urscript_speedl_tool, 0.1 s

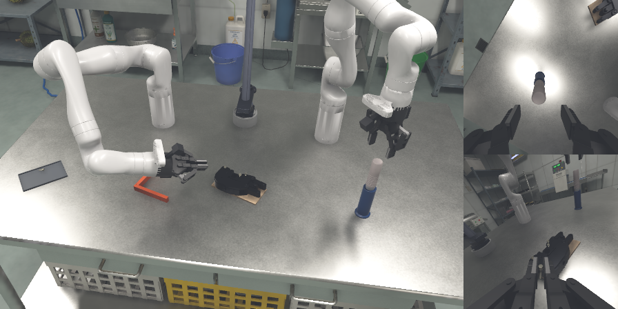R -102 861 989, 89 31 34, 25 30 -92, 8. L 415 704 893, 0 100 0, -48 0 88, 62. Camera 978, 0 64 77, 100 0 0

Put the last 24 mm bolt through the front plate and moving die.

speedl(in_tool([0.017, 0.051, 0.106, 0.09, 0.26, -0.64]), a=5) # right
rq_move(255) # right
speedl(in_tool([0.000, 0.000, 0.000, 0.00, 0.00, 0.00]), a=5) # left
rq_move(69) # left
